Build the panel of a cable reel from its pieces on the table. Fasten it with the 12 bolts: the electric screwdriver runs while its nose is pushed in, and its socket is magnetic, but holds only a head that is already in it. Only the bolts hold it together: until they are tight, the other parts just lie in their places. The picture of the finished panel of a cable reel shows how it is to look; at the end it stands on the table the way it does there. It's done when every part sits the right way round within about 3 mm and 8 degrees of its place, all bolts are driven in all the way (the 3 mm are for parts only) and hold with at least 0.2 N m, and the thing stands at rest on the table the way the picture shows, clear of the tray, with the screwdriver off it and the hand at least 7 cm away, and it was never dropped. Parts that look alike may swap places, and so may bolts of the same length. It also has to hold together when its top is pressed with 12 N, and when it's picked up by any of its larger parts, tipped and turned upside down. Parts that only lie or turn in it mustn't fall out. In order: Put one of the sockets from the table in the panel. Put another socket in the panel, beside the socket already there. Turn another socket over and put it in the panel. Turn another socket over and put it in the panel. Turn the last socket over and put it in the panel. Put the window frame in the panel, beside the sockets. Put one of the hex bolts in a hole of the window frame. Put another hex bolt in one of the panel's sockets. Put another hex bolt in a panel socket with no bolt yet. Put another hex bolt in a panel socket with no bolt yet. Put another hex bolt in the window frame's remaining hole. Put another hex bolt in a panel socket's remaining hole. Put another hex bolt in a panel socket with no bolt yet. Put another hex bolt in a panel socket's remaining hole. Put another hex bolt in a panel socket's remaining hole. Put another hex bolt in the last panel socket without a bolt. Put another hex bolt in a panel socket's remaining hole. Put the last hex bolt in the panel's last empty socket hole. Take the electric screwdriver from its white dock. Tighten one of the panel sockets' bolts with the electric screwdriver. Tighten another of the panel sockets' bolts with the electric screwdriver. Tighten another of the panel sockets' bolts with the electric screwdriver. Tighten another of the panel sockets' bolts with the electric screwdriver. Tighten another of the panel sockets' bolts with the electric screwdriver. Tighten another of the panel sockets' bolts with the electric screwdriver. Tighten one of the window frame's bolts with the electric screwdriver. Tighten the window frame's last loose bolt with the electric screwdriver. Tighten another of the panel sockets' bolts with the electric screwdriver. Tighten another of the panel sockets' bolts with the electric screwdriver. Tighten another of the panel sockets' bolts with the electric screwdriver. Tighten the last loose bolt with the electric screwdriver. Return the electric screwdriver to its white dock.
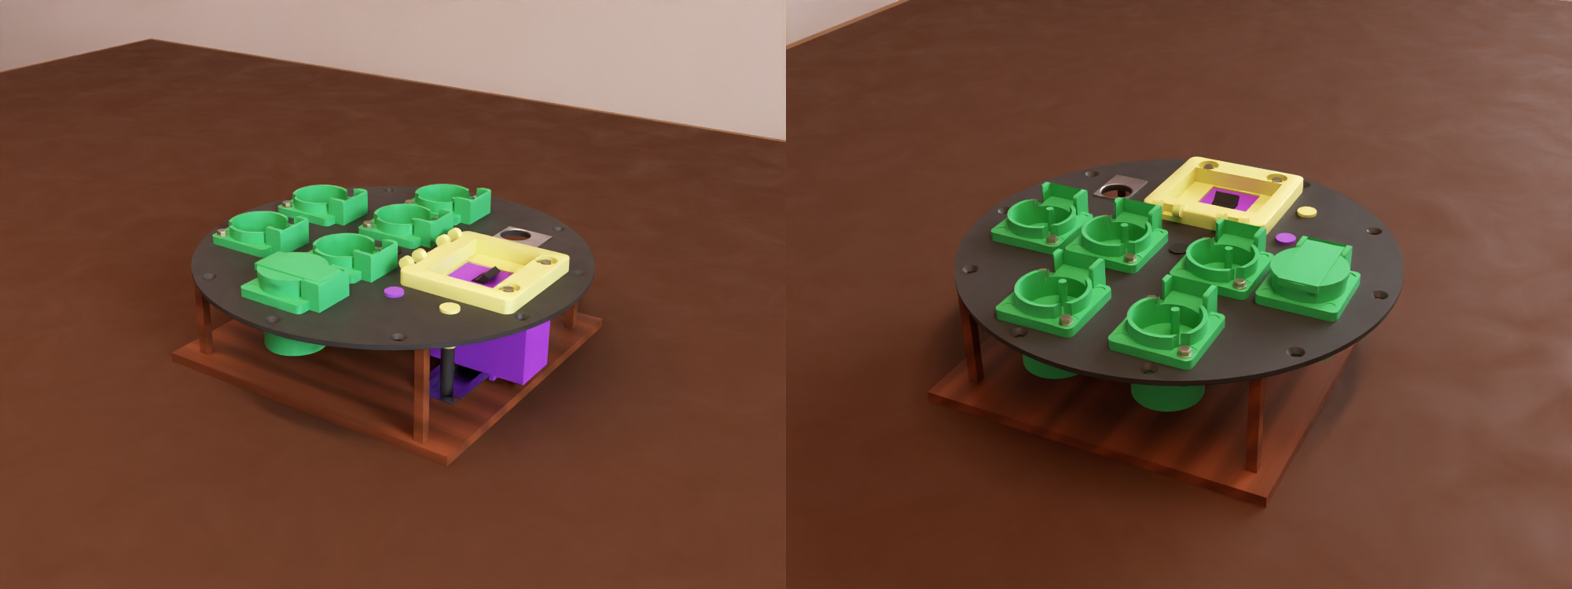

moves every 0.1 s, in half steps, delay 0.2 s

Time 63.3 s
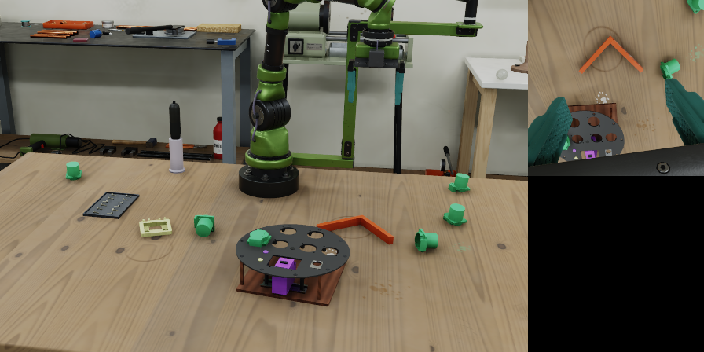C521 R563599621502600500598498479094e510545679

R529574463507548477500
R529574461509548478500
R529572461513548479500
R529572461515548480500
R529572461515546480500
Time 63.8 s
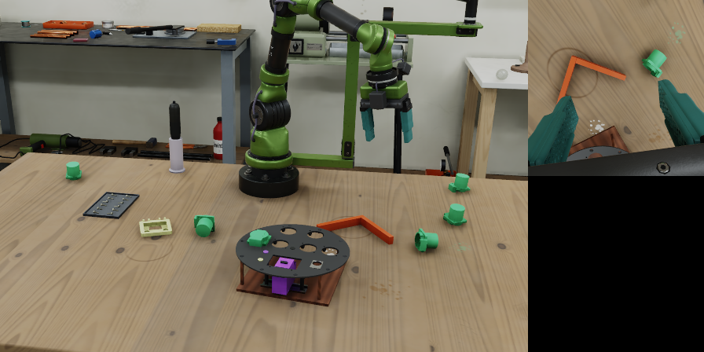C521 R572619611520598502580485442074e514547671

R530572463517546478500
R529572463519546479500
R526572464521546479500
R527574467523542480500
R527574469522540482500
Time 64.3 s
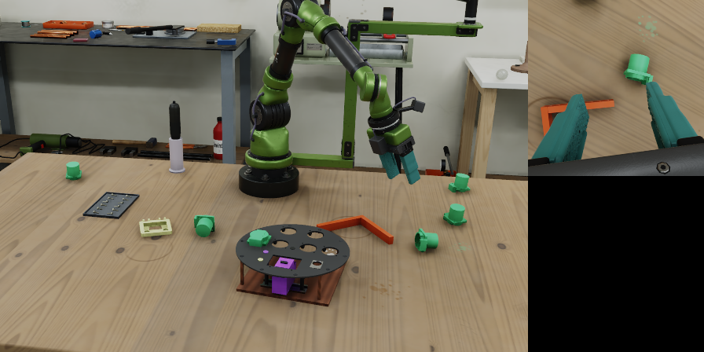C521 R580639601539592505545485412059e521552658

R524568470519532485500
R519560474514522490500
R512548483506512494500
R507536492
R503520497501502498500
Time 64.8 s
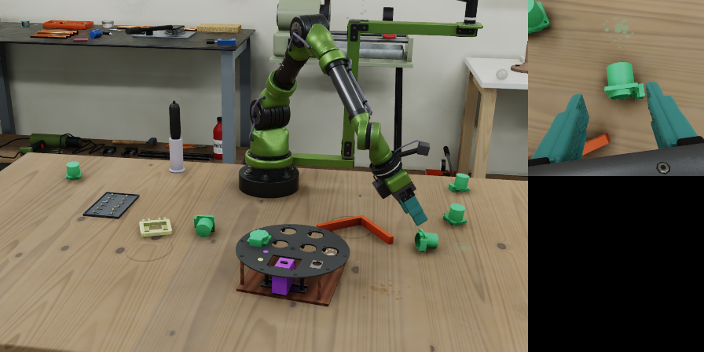C521 R586658593554584507514499401059e525562643

hold
R500502500
hold
hold
hold
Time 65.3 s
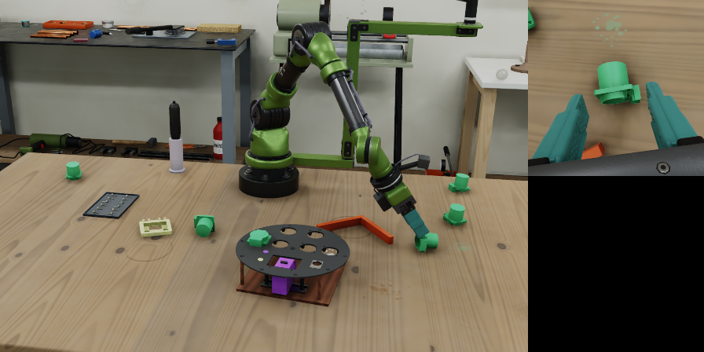C521 R587663592555583506512500401059e526564640

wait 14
R500508500
R500520500
R500526500
R501524498
R501524498
R501522498
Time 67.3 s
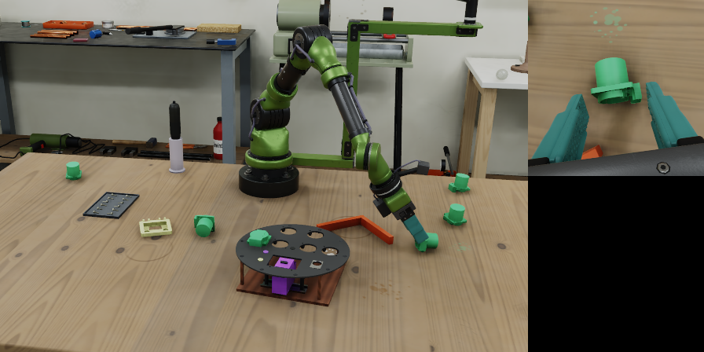C521 R587667592555583507512500401059e527566638

R501520498
R500518500
R500512500
R500506500
R500504500
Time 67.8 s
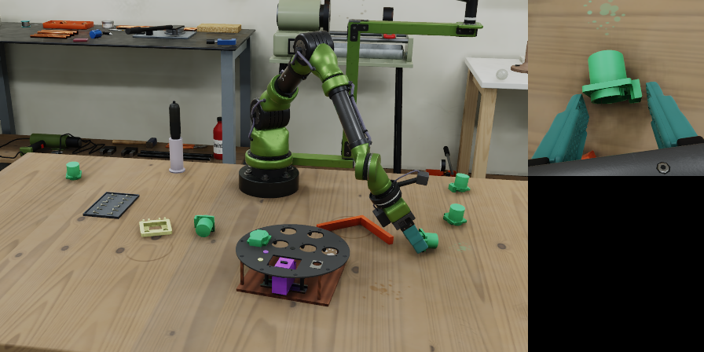C521 R587672592556583507512500401059e527569635

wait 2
R500500500500500500460
R500500500500500500460
R500500500500500500460
hold
R500500500500500500460
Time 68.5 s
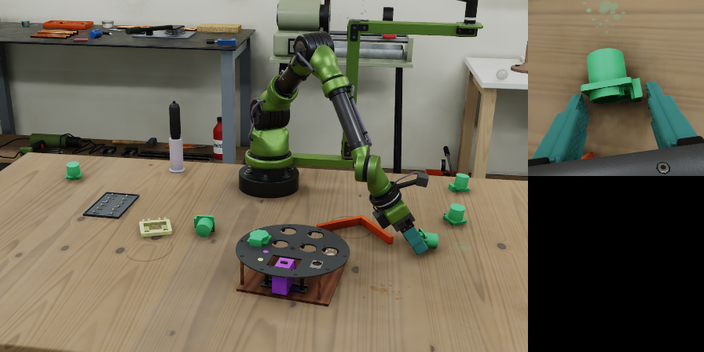C521 R587673592556583506512500401059e527569635

R500500500500500500490
R500500500500500500490
R500500500500500500490
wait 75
R500496500
R496480501501500503500
R488460498501500504500
R466448489503502511500
R442446484506506521500
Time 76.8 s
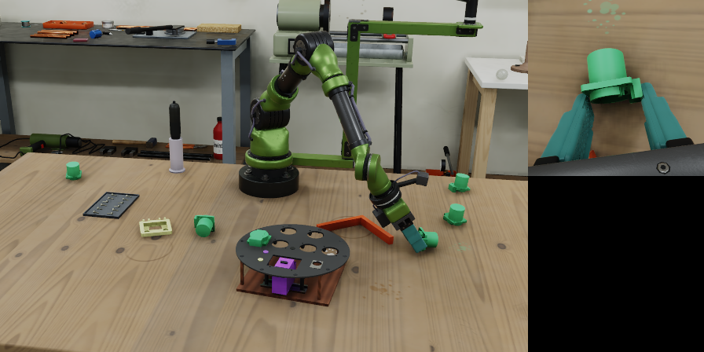C521 R587671592555583507512500401048e527568636

R427450479508510534500
R421456477509510545500
R416464475510512549500
R414468475507514550500
R414472475505516552500
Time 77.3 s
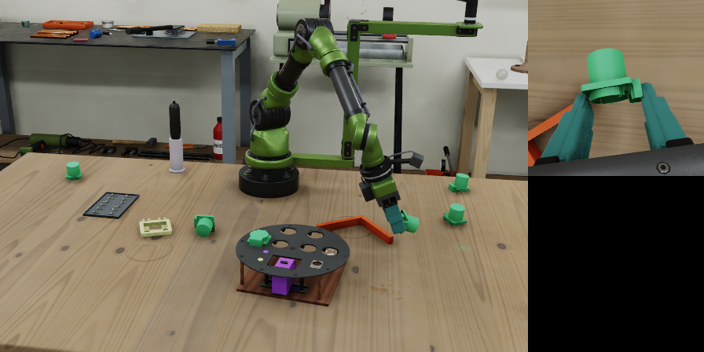C521 R571658587534594508505507400048e528562644

R414474475505516552500
R416474475503514551500
R417472476501514551500
R419472477498514552500
R421472477496512551500
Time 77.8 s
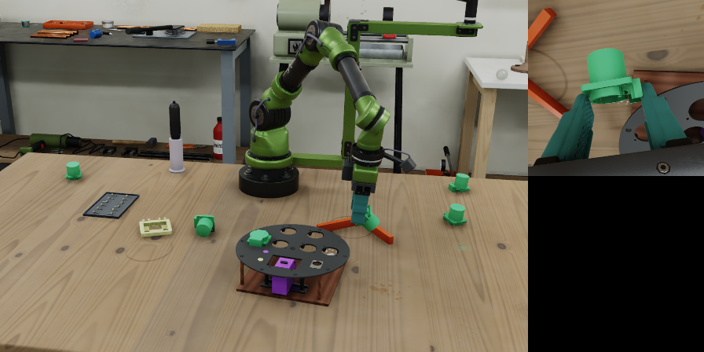C521 R548650581489599511486509401048e534565644

R422474475494512551500
R424478476493512550500
R424480476492510552500
R422484475491510548500
R422494475492508539500
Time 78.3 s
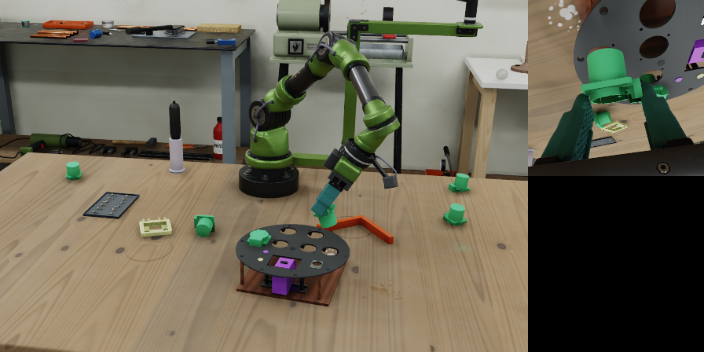C521 R527642574446584511472495404048e542572641

R427504479493504527500
R446520485495502515500
R467532492
R487536496499500502500
R498528499
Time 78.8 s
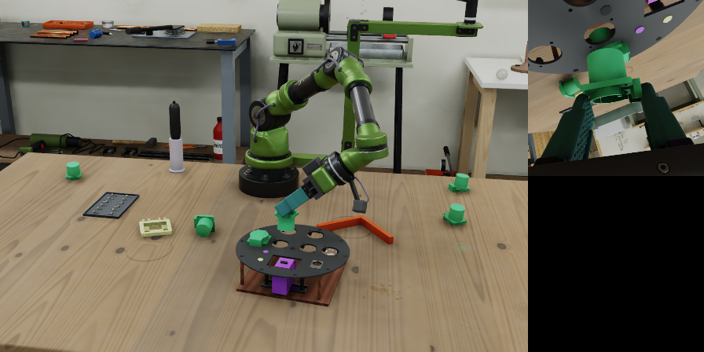C521 R508642568424564510470479407048e545580636

R500516500
hold
hold
hold
hold
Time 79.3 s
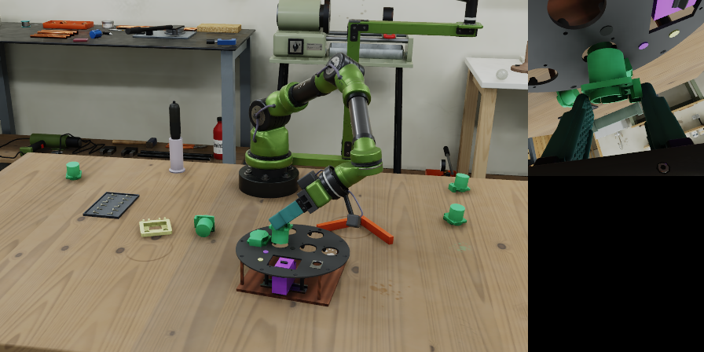C521 R506648568423563510470479407048e545583634

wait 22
R500502500
R500506500
R500508500
R500506500
R501506503502500501500
R501504503504500499500
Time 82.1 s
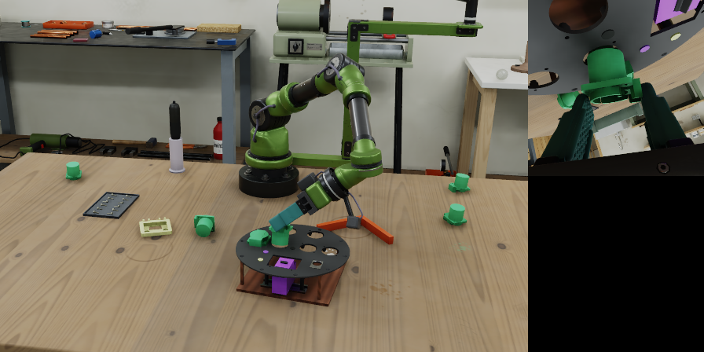C521 R506649568423563510470479407048e545583634

R502502501507498498500
R501502498509500497500
R499502496514500496500
R497502495516500495500
R497504495516500495500
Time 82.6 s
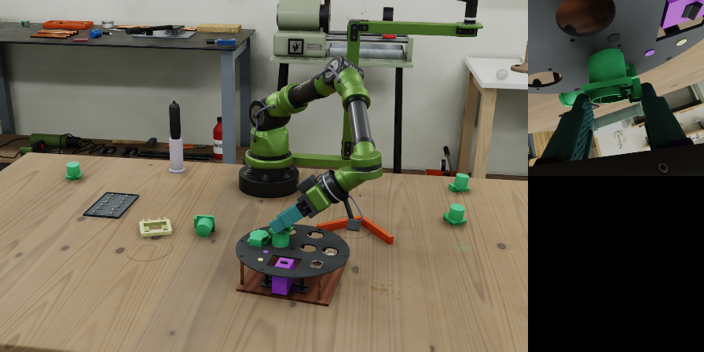C521 R506650568424564514470485406048e545585633

R497506495514500494500
R499508497510500495500
R499510497507498498500
R501512498
R500512500502500501500
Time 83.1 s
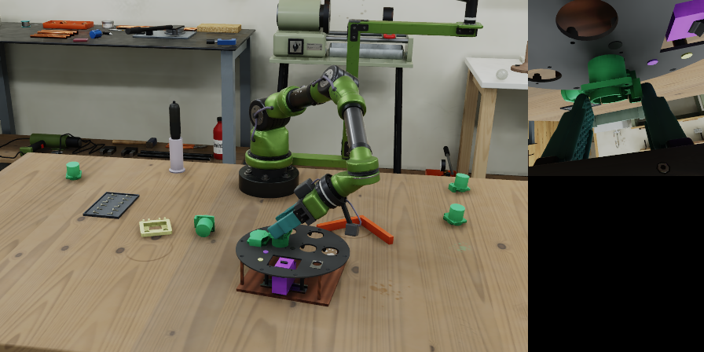C521 R505651567427565522470499405048e542589628

R500512500
R500510500
R500510500
R500512500
R500512500
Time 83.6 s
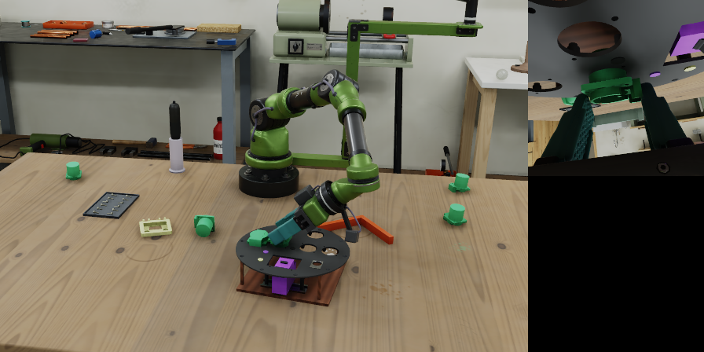C521 R505654566427564523470500404048e542591627

R500508500
R500506500
R500504500
hold
hold
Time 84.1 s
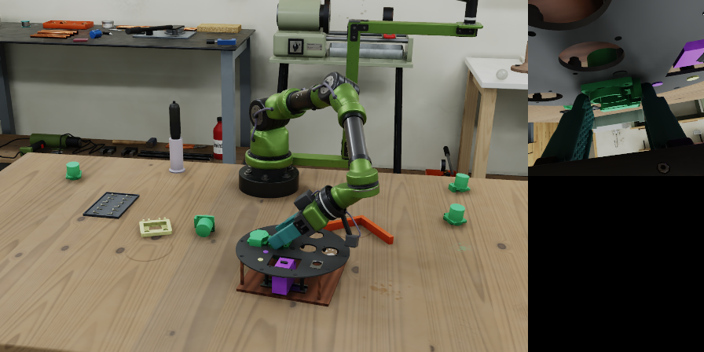C521 R505657566427564523470500405048e542592626

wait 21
R500500500500500500514
R500500500500500500507
hold
hold
hold
hold
hold
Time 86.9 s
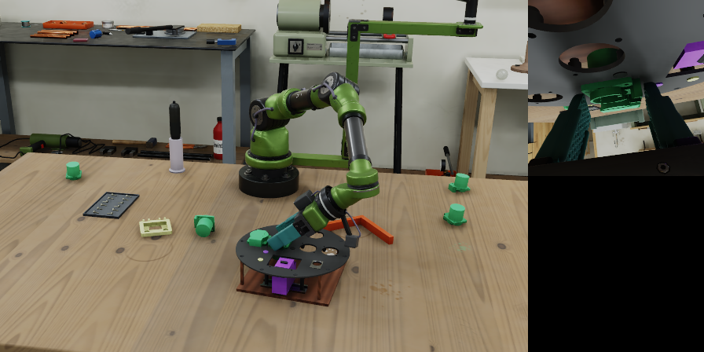C521 R505657566427564523470500405055e542592626

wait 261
R500488500
R500470500
R489460509506500495500
R474458523512498489500
R457470530521490481500
R442484532529482476504
R430494530534478473500
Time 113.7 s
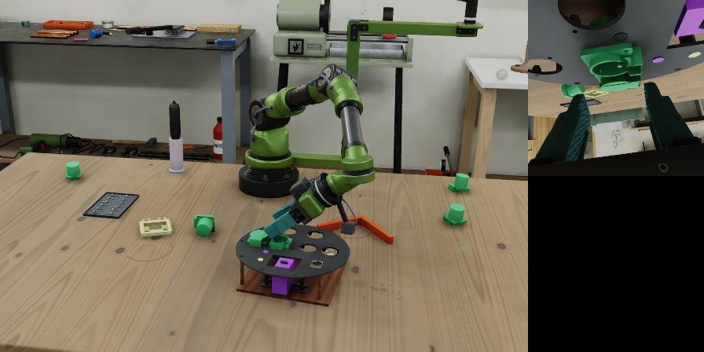C521 R503650569429566525471505404055e540586628

R426498527532474470500
R429500526529472469500
R435502528525470466500
R444504531522468465500
R454506532518466464500
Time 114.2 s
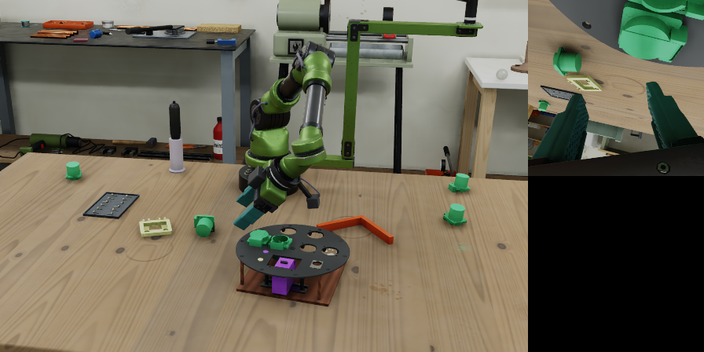C521 R485647577441575531497537407059e527574630

R464506533515464465500
R469506532511464464500
R473506533507462464500
R476508535503462465500
R482510536499460464500
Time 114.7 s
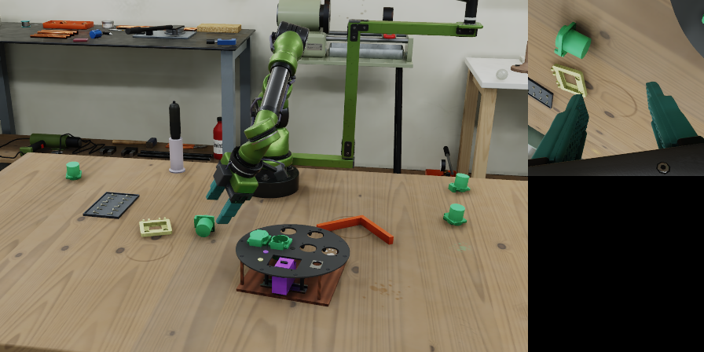C521 R473649585459587529540545420059e513564636

R487510536494460465500
R490510537489460469500
R490510539486458472500
R491512541481458475500
R495514542478458478500
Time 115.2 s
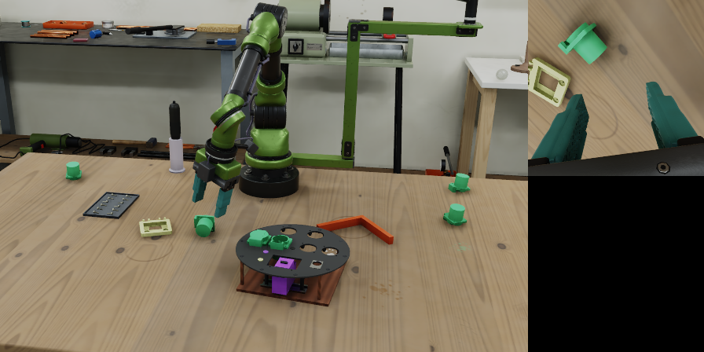C521 R468652595481597514578524443059e501554649

R499518544475458486500
R501520544473460492500
R494526544478468497500
R484532543487478502500
R483534534497488503500
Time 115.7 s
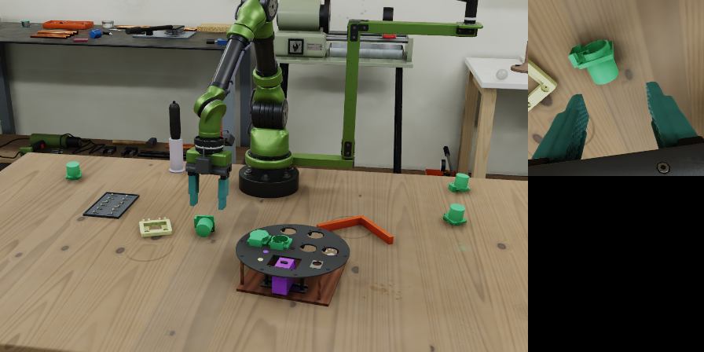C521 R467656607497599489597500476059e496548665

R488530519502496501500
R493520508
R497508501502500501500
hold
hold
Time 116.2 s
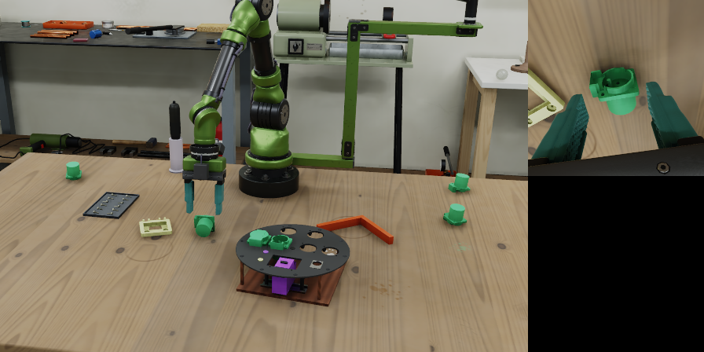C521 R464664614498599484599500487059e493548665

hold
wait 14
R499508502
R499520502
R502526501503500499500
R502526501
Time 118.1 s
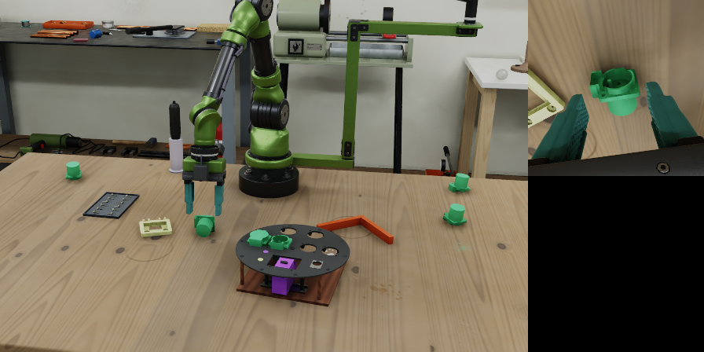C521 R464665614498599484599500487059e493548665

R500522500500500500500
R500520500
R500516500
R498510499
hold
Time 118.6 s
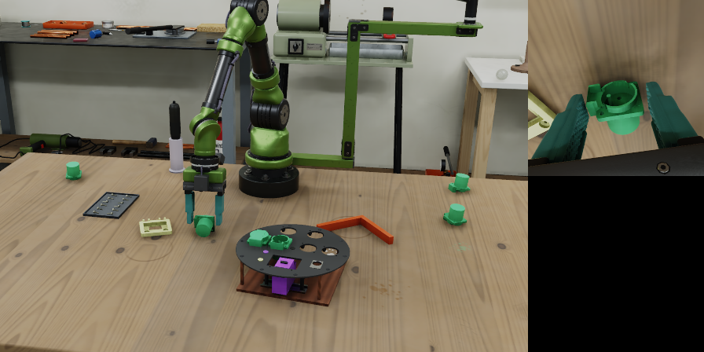C521 R464671614498599485599500487059e490551659

hold
R500500500500500500460
R500500500500500500460
R500500500500500500460
hold
R500500500500500500490
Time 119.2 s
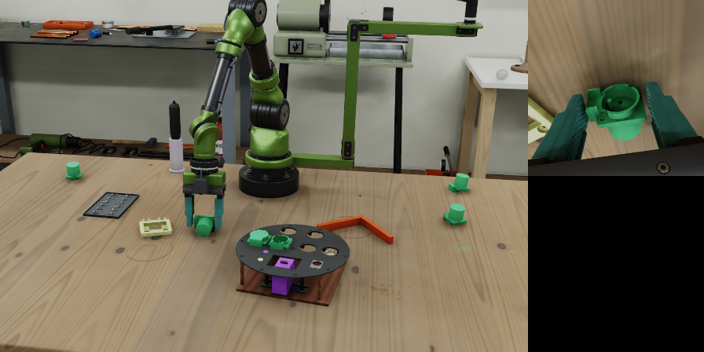C521 R464673614498599485599500487052e489551658

R500500500500500500490
R500500500500500500490
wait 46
R500488494
R499474483500496500500
R496472461500486500500
R490480440502476501500
R488488425502464501500
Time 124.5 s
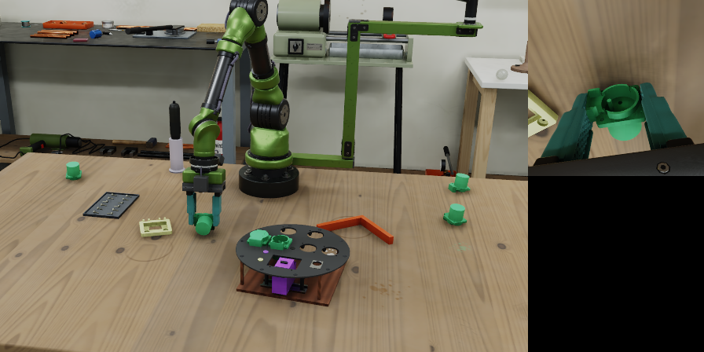C521 R464670613498599485599500488048e490550659

R487494416500456500500
R485498414498454499500
R487500414498454499500
R489502417497456501500
R488502419497456501500
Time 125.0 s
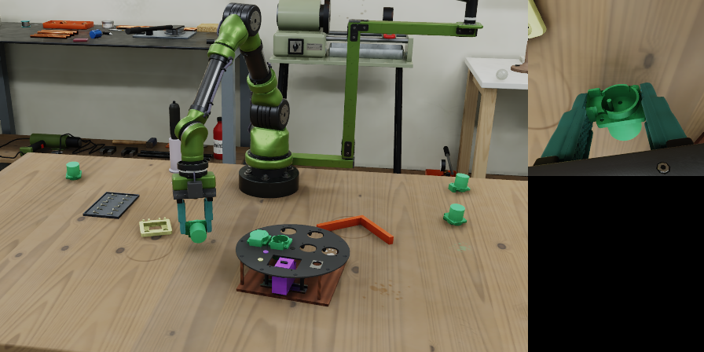C521 R460667593504599486598499522048e485556650

R489506423498462499500
R488512433498470499500
R491516449498482499500
R494518467498492499500
R497518482497496501500
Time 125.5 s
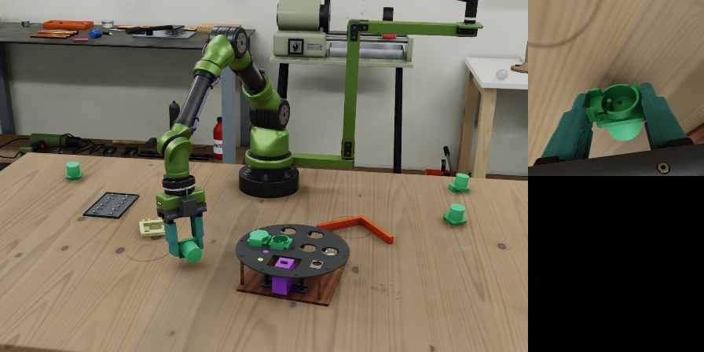C521 R457669572509599488583500556048e477568637

R499516496
R500510500500500500500
hold
R500502500
hold
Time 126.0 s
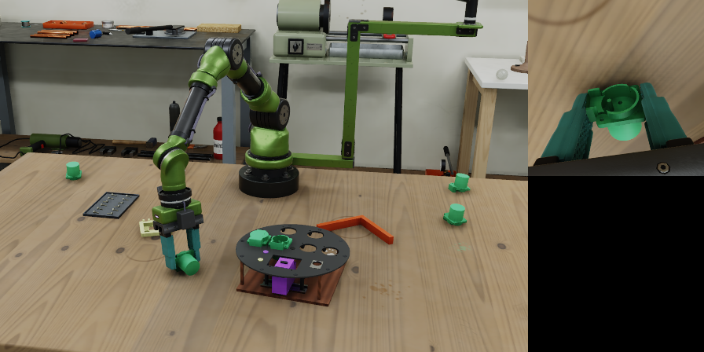C521 R456673567509599488580500559048e475572634

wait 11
R500502500500500500514
R500502500500500500511
hold
hold
hold
hold
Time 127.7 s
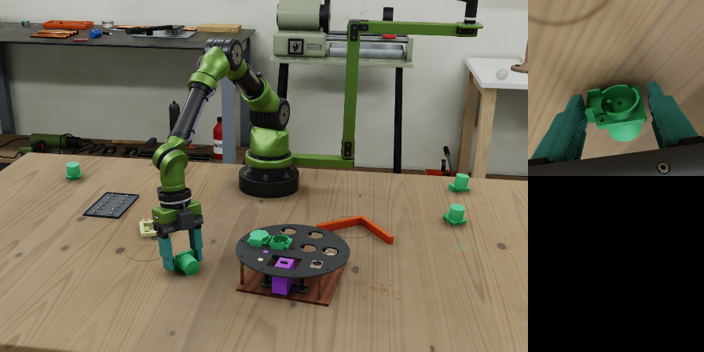C521 R456673567509599488581500559059e475572634

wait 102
R500498500498500499500
R497492503491500495500
R496490505485500489500
R493494508478500483500
R491500510476500482500
R491504510481500486500
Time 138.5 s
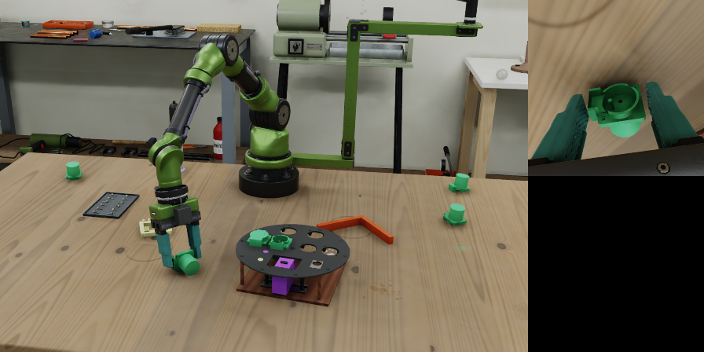C521 R456672568515597480580500559059e473571637

R496506507488500492500
R499504504493500496500
R500500500
hold
hold
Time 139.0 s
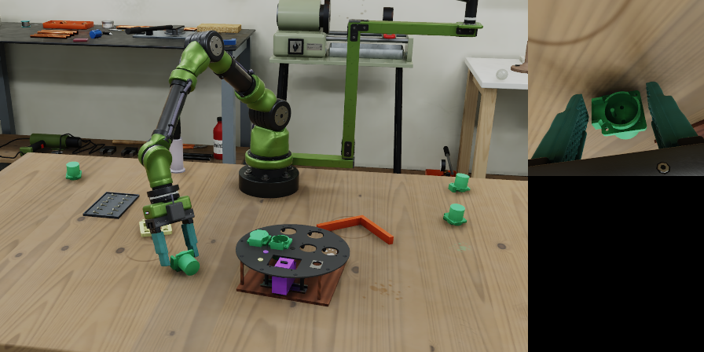C521 R454672570524591467581500559059e464571644

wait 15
R500502500
hold
hold
R500500500500500500460
R500500500500500500460
R500500500500500500460
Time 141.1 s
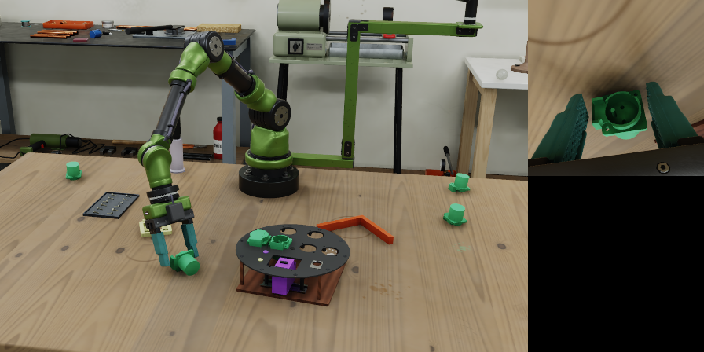C521 R454672569524591467581500559059e463571644

R500500500500500500460
R500500500500500500490
R500500500500500500490
R500500500500500500490
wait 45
R502496501
R502480501
R506462502501498504500
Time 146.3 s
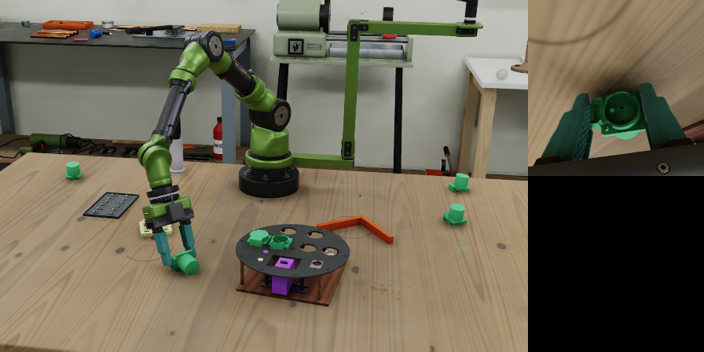C521 R454672569524591467581500559048e463571644

R517446507503496516500
R530440512507494525500
R542442513509492537500
R548448513513490544500
R552454514515490547500
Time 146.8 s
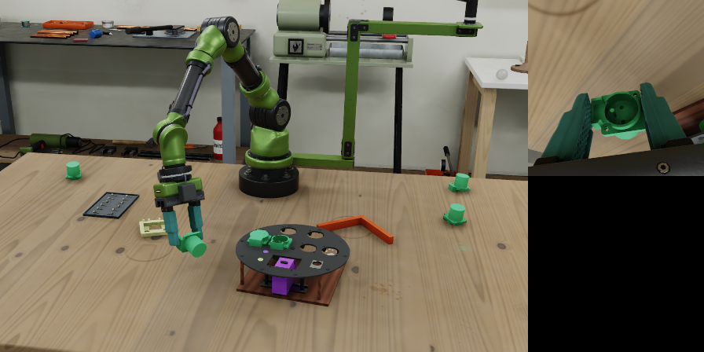C521 R459660571512595471578509562048e473562647

R556462516517490545500
R558466516517490545500
R558468516520490544500
R558470514522490545500
R559470512524490543500
